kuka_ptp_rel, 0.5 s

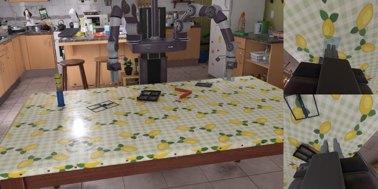R joints 30 34 34 91 1 21 27, 390 -380 111, 0 0 -100, -85 -52 0, 20. L joints 33 45 36 71 -1 29 26, 416 422 72, -3 -1 -100, 85 -52 -2, 5. Torso joints 752. Base. Camera 2105 -515 602, -93 17 -33, 19 98 -3

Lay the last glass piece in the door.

L: PTP_REL {A1 -15.15, A2 -2.95, A3 1.99, A4 3.81, A5 2.25, A6 -2.30, A7 -2.21}
L: GRIP(0.0)
